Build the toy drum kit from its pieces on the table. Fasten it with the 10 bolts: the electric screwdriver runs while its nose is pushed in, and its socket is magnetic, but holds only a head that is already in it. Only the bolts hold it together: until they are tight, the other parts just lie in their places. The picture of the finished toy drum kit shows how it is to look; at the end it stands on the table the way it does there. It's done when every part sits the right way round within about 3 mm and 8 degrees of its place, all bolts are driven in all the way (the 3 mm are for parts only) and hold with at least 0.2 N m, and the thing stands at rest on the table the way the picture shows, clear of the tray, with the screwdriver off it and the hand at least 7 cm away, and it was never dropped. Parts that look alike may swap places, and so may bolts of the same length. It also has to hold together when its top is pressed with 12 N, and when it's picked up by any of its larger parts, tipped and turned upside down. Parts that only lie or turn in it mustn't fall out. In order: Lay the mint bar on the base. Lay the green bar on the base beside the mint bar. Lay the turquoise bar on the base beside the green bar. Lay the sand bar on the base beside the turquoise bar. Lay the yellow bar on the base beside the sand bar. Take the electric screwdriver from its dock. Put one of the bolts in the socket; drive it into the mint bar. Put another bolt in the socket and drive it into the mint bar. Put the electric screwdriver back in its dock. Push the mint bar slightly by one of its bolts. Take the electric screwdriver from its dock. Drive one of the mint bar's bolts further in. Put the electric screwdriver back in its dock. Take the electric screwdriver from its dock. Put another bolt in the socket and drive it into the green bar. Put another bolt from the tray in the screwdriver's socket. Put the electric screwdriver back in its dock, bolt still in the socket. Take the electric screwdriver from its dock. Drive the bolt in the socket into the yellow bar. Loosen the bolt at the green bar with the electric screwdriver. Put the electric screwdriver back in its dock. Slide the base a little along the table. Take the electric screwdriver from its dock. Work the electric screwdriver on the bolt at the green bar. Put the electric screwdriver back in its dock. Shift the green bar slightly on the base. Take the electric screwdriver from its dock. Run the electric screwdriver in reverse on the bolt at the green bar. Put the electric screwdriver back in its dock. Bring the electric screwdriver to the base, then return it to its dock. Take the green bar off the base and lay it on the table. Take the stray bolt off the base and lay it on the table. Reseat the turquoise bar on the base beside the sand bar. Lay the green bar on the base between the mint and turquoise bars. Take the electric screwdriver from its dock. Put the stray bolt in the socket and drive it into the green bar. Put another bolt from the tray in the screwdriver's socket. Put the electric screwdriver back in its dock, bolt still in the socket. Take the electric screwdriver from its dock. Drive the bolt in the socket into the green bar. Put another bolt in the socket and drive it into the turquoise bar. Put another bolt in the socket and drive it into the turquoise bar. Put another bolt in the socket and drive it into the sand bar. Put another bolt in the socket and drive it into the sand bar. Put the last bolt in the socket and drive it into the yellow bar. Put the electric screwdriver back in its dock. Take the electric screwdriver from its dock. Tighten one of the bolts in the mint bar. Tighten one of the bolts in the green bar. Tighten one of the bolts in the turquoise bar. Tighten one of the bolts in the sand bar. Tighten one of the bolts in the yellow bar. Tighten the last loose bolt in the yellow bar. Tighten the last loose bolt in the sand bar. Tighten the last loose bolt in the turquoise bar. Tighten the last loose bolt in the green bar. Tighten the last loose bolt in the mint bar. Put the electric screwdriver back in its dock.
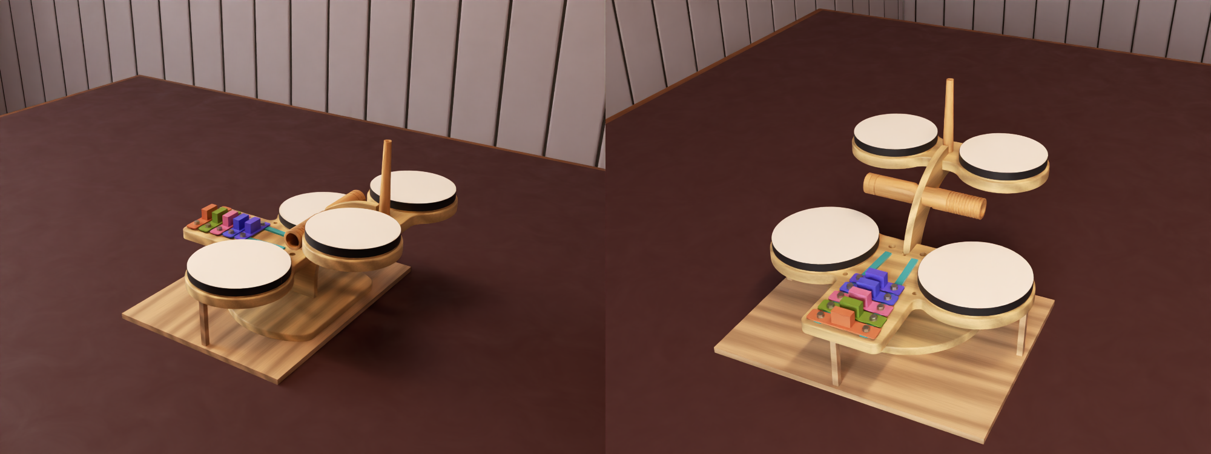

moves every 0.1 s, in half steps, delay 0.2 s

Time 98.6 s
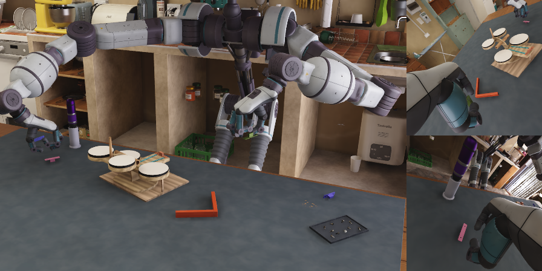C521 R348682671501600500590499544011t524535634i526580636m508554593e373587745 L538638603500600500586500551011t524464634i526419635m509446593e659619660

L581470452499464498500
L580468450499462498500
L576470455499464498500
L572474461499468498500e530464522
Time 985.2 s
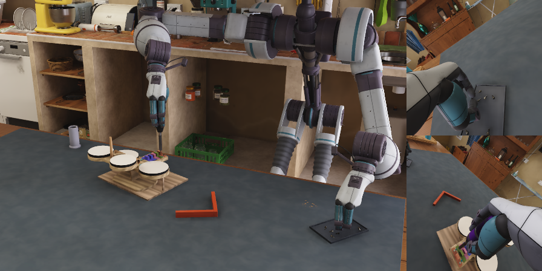C521 R460642652501600501489501401025t522536653i533580654m509581654e441574790 L601689551496600500546502589000t524456633i527428636m509446592e670685660

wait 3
Rt501524492
hold
hold
Rt501525492
Re499510503
hold
Re499520503
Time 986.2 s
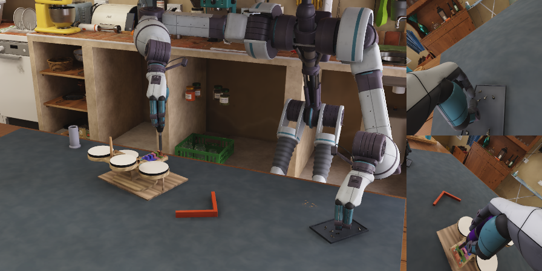C521 R460642652501600501489501401025t523536653i533580654m509581654e441575790 L601689551496600499546502589000t524456633i527428636m509446592e670686660

Le498494504
Re499518503
Le499490506
Re499530503
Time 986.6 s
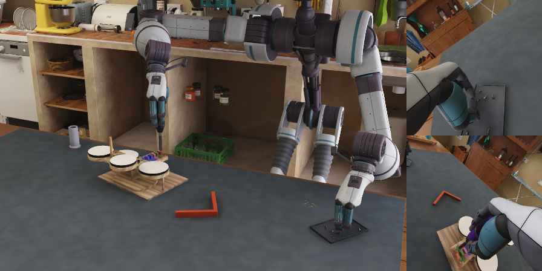C521 R460642652501600501489501401025t523536653i533580654m509581654e441576790 L601688551496600499546502589000t524456633i527428636m509446592e669686659

Rt500525492i499489497 Le500488504
Re501528502
Le500488504
Rt501524492e501530502
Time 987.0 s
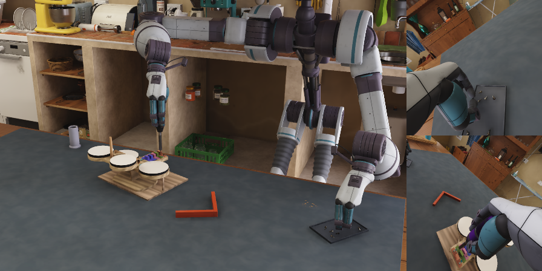C521 R460641652501600500489500401025t522536653i533580654m509582654e441579790 L601687550495600498546503589000t524456633i527428636m509446592e669686659

Le500488504
Re501528502 L502512503502500499500
L501494497e500488504
Re501530502
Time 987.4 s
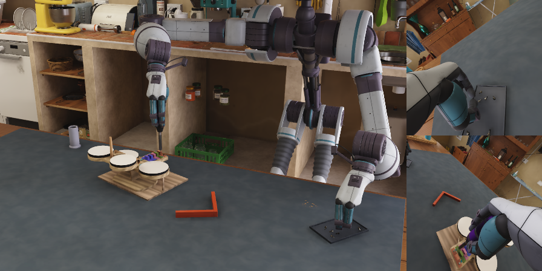C521 R460642652501600501489501401025t522536653i533580654m509582654e441582791 L601688551496600499546503589000t524456633i527428636m509446592e669686659

Le500488504
Re503528501
hold
Re503536501
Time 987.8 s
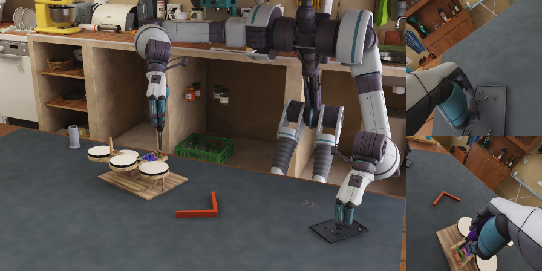C521 R460642652501600501489501401025t522536653i533580654m509582654e442584791 L601688551496600499546503589000t524456633i527428636m509446592e669685660

Le500506500
hold
Re502520499
hold
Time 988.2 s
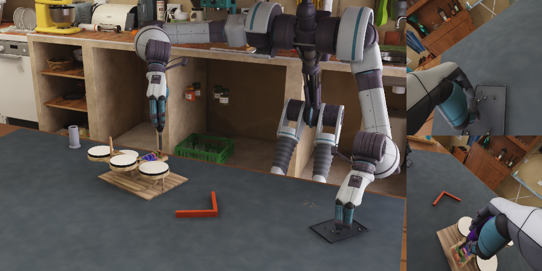C521 R460643652501600501489502401025t522536653i533580654m509582654e442590791 L601689551496600499546503589000t524456633i527428636m509446592e669686660

Re502522499
Re502526499
Re502526499
Re502522499
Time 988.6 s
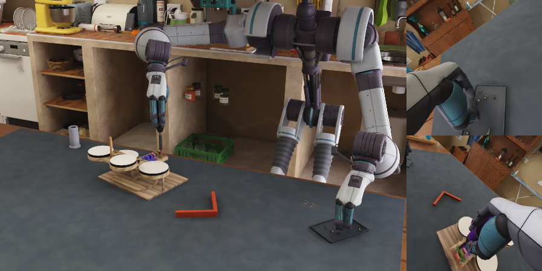C521 R460643652502600501489502401025t522536653i533580654m509582654e442594790 L601689551496600499546503589000t524456633i527428636m509446592e669686660

Rt502524493e503526498
Re503528498
Re503528498
Rm500488495e504534495
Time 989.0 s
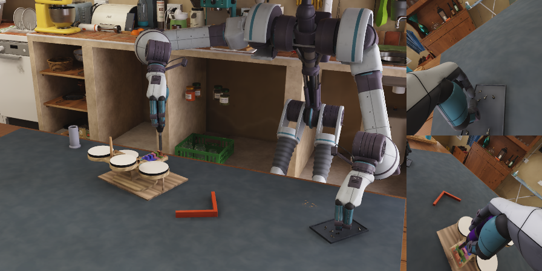C521 R460642652501600501489501401025t522535653i533580654m509581654e443599790 L601688550496600499546503589000t524456633i527428636m509446592e669685660

Rt501523493e506534494
Re507538493
Ri498490497e509542492
Re508548490
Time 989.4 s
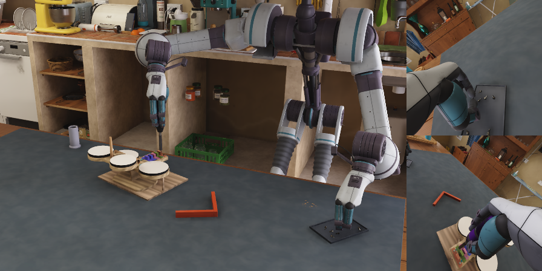C521 R460642652502600501489501401025t522535653i533580654m510582654e444607789 L601689551496600499546503589000t524456633i527428636m509446592e669686660

Re511552488
Re511548488
Rt502523493
hold
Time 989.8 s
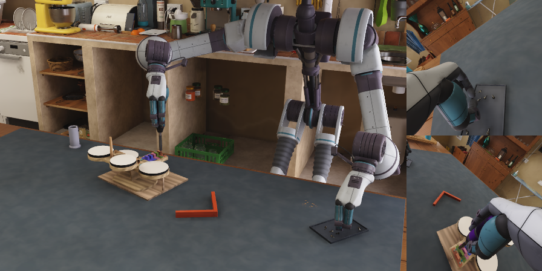C521 R460642652502600501489501401025t522535653i533580654m510582654e446616787 L601689551496600499546503589000t524456633i527428636m509446592e669685660

hold
hold
hold
hold
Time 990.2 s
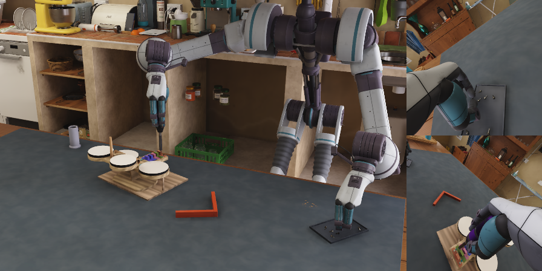C521 R460642652501600501489501401025t523535653i533580654m510582654e447617787 L601689551496600499546503589000t524456633i527428636m509446592e669686660

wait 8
R500498500
R501502497
R501506494
R500512493
R500512493
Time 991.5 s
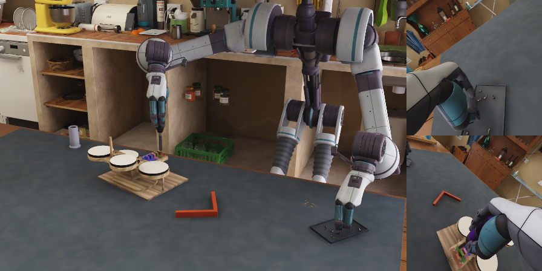C521 R460643652501600501489502401025t523535653i533580654m510581654e447618786 L601689551496600499546503589000t524456633i527428636m509446592e669686660

R501510494
R502506496
hold
R500498500
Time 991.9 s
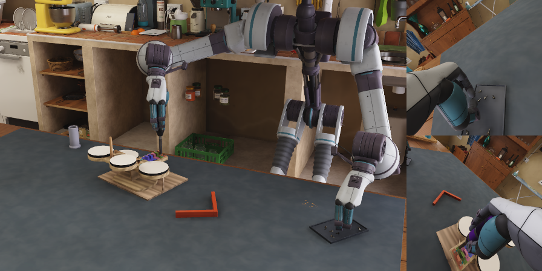C521 R460646650501600501489502401025t523535653i533580654m510582654e447620785 L601689551496600499546503589000t524456633i527428636m509446592e669686660

hold
hold
hold
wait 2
R500500500
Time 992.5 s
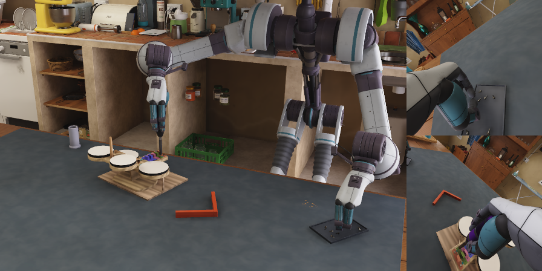C521 R460646650501600501489501401025t523535653i533580654m510582654e447620785 L601689551496600499546503589000t524456633i527428636m509446592e669686660

hold
R501502502
hold
R500500500
hold
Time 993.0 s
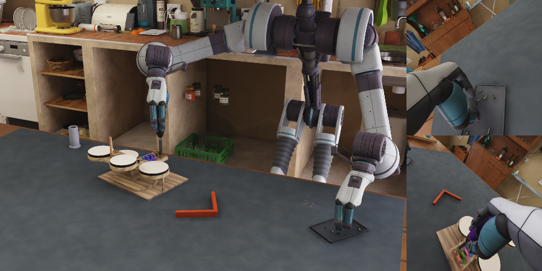C521 R460647651501600501489502401025t523535653i533580654m510582654e447620786 L601689551496600499546503589000t524456633i527428636m509446592e669686660

R500500500
hold
R501500502
hold
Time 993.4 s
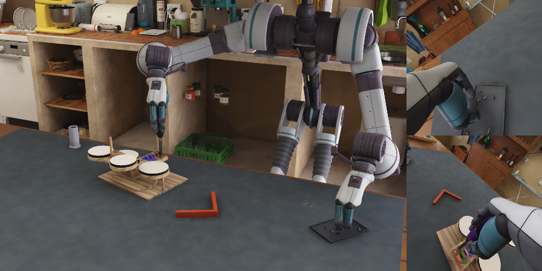C521 R460647650501600501489501401025t523535653i533580654m510581654e447620786 L601689551496600499546503589000t524456633i527428636m509446592e669686660

hold
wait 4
Re502514496
hold
hold
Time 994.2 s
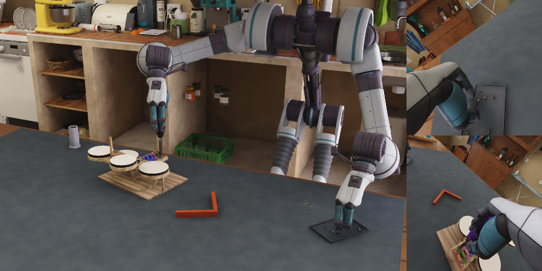C521 R460647651501600501489501401025t523535653i533580654m510581654e447621785 L601689551496600499546503589000t524456633i527428636m509446592e669686660

Rm499488496
hold
hold
R498496501
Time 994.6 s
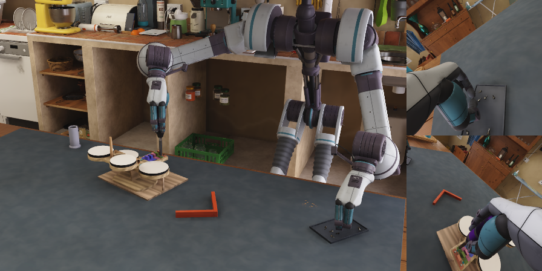C521 R461647651501600501489501401025t523535653i533580654m509581654e448622785 L601689551496600499546503589000t524456633i527428636m509446592e669686660

R497494502
R495494503
R494496506
hold
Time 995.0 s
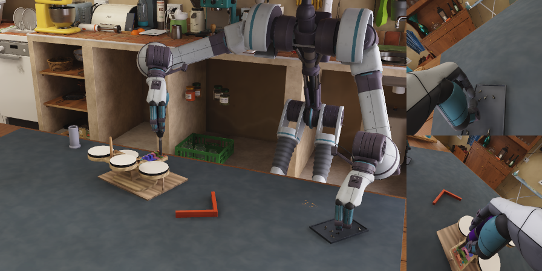C521 R460646651501600501489502401025t523535653i533580654m509581654e447621786 L601689551496600499546503589000t524456633i527428636m509446592e669686660

hold
hold
hold
hold
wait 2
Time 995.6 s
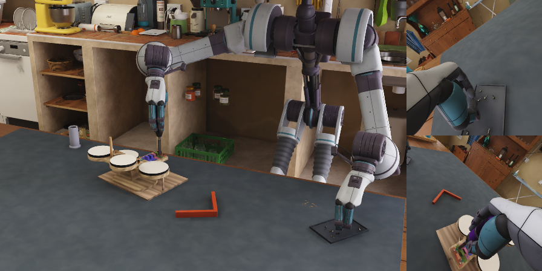C521 R459646651501600501489501401025t523535653i533580654m509581654e447621786 L601689551496600499546503589000t524456633i527428636m509446592e669686660

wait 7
R502500499
hold
R500500500
R500500500
hold
R501500502
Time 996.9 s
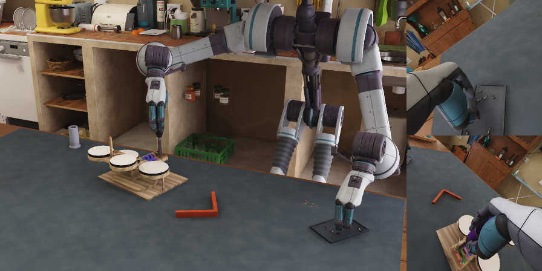C521 R460647651501600501489501401025t523535653i533580654m509581654e447621786 L601689551496600499546503589000t524456633i527428636m509446592e669686660

R501500502
R499500503
R498500501
R498500501t501522493
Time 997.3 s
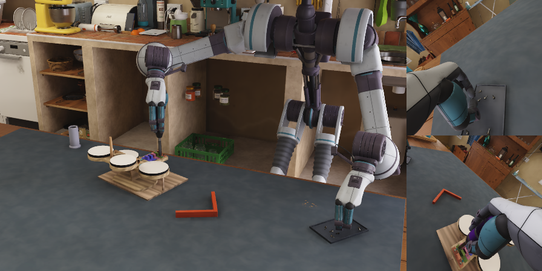C521 R459647652501600501489501401025t523535653i533580654m509581654e448621787 L601689551496600499546503589000t524456633i527428636m509446592e669686660

R497500499
R499500498
R500502496t501523493
R502500496
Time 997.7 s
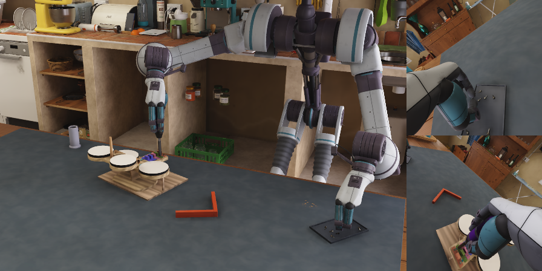C521 R459648651501600501489501401025t523535653i533580654m509581654e448621787 L601689551496600499546503589000t524456633i527428636m509446592e669686660

R503500498
R504500500
R504500502
hold
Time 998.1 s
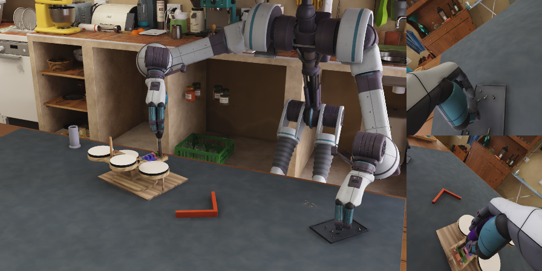C521 R460648651501600502489502401025t523536653i533580654m509581654e448621786 L601689551496600499546503589000t524456633i527428636m509446592e669686660

R500500504
hold
R498498504
hold
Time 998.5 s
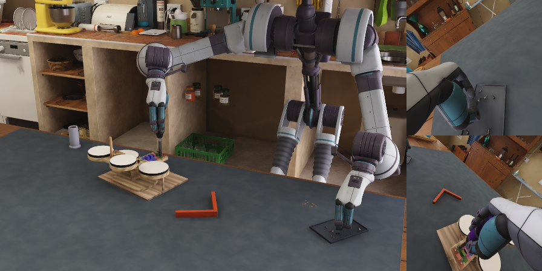C521 R460648652501600501489501401025t523536653i533580654m509581654e448621787 L601689551496600499546503589000t524456633i527428636m509446592e669686660

R497500499
hold
R501500497
hold
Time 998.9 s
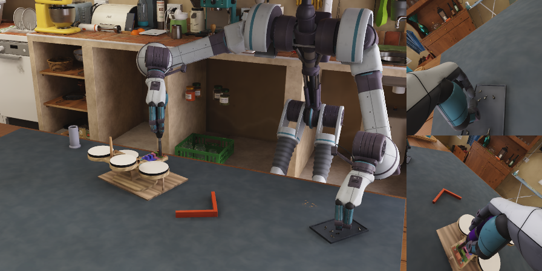C521 R459648652501600501489501401025t523536653i533580654m509581654e448621787 L601689551496600499546503589000t524456633i527428636m509446592e669686660

R502500496
R503498498
hold
R503500501
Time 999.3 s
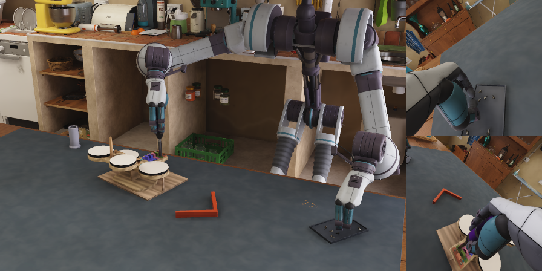C521 R460648651501600502489502401025t523536653i533580654m509581654e448621786 L601689551496600499546503589000t524456633i527428636m509446592e669686660

R502500503
hold
R499498503
hold
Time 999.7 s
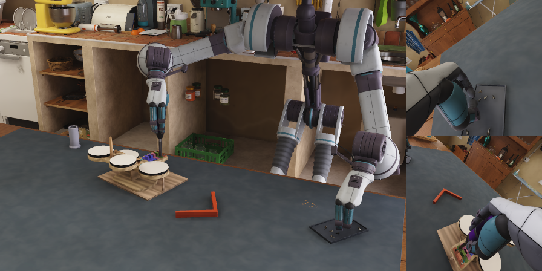C521 R460648652501600501489501401025t523536653i533580654m509581654e448621787 L601689551496600499546503589000t524456633i527428636m509446592e669686660

R498500501
hold
R499500498t500523493
hold
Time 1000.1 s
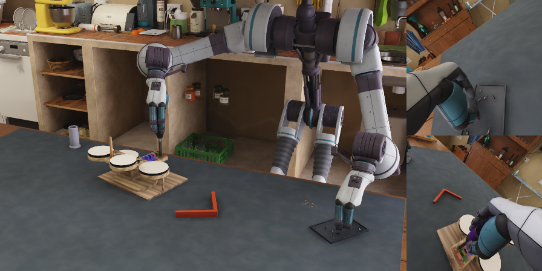C521 R460648652501600501489501401025t523536653i533580654m509581654e448621787 L601689551496600499546503589000t524456633i527428636m509446592e669686660

Rm500487495
hold
Rt501523493
Re503510498
